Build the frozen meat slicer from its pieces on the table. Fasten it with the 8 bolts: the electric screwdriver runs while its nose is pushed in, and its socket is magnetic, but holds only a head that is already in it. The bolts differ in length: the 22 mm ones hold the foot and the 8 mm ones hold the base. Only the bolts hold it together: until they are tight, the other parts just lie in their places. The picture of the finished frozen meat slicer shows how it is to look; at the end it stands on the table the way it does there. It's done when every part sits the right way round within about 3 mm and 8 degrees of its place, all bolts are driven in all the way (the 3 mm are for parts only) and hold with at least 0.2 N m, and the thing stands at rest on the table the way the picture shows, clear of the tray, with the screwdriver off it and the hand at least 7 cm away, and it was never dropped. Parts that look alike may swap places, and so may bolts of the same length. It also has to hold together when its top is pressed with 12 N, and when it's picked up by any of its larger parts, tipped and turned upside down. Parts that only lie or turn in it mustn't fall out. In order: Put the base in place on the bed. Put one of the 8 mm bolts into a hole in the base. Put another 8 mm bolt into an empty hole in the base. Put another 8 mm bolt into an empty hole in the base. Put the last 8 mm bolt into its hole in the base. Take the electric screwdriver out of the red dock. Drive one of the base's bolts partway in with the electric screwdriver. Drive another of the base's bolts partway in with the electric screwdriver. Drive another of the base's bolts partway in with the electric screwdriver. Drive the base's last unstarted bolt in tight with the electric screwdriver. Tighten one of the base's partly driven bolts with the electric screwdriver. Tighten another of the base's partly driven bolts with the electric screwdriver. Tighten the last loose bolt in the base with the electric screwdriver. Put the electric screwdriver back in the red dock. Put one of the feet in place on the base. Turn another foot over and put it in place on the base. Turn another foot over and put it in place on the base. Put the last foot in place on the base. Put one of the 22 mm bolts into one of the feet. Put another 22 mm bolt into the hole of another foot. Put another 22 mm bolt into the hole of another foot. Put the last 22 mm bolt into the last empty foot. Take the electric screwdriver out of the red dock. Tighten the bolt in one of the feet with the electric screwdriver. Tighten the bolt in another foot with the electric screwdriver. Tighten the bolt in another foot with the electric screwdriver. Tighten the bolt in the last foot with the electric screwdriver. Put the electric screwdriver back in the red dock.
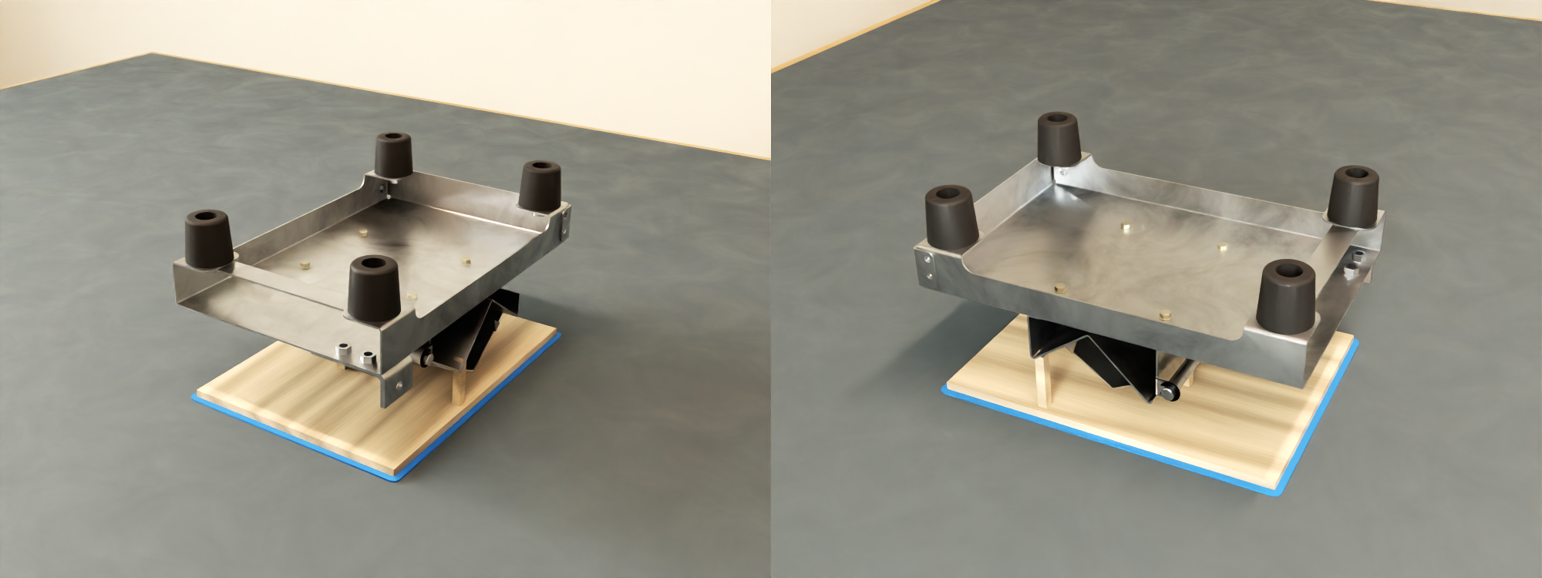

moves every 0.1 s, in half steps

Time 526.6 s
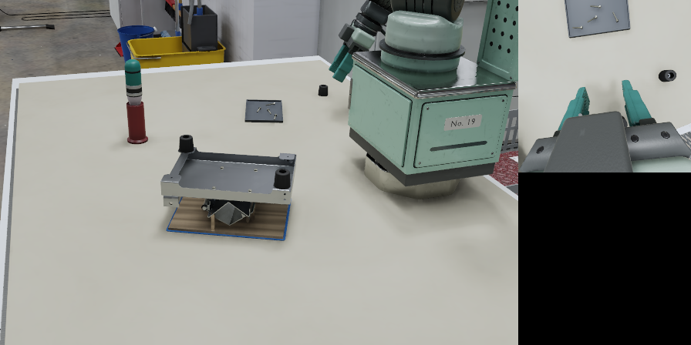C526 R554620636451587500498499600052e615497618

R593514518500522520500
R597518512502522519500e629556436
R593518508502520519500e613554430
R578518501500516517500e570536447
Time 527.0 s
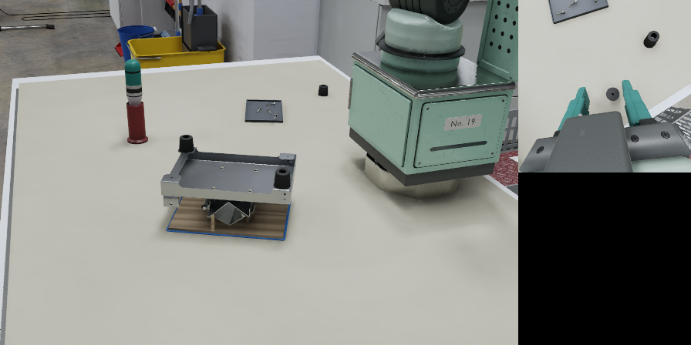C526 R574624638440580508513499599052e642509605

R563518500501514514500e532514473
R547516502501510512500e507502492
R538520504503510510500e507510500
R514530505503508508500
